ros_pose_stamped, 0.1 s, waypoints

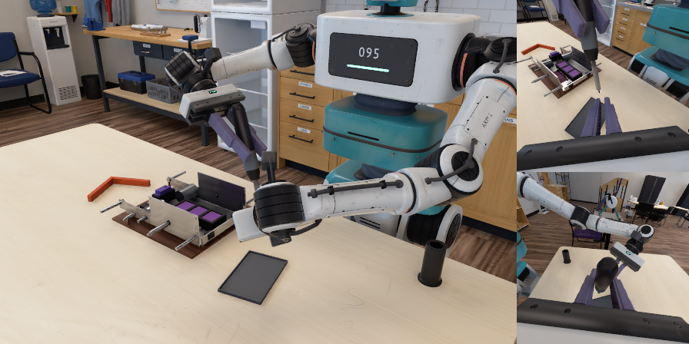R 436 -77 272, 8 86 -50, 100 -9 0, 30. L 455 -14 136, -58 -54 -61, -77 60 19, 9. Base. Camera 990 442 577, -67 -61 -42, -67 74 -1
right_pose: {position: {x: 0.4357, y: -0.0768, z: 0.2716}, orientation: {x: -0.640, y: -0.584, z: -0.369, w: 0.338}}
right_gripper: {position: 0.0296}
left_pose: {position: {x: 0.4549, y: -0.0141, z: 0.1356}, orientation: {x: 0.430, y: -0.788, z: 0.112, w: 0.426}}
left_gripper: {position: 0.0092}
base: {forward: 0.0000, left: 0.0000, turn_left: 0.000}

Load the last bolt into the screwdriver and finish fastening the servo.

right_pose: {position: {x: 0.4351, y: -0.1333, z: 0.2705}, orientation: {x: -0.636, y: -0.585, z: -0.369, w: 0.342}}
right_gripper: {position: 0.0000}
left_pose: {position: {x: 0.4580, y: -0.0093, z: 0.1342}, orientation: {x: 0.433, y: -0.788, z: 0.116, w: 0.421}}
left_gripper: {position: 0.0096}
base: {forward: -0.0002, left: 0.0000, turn_left: 0.000}
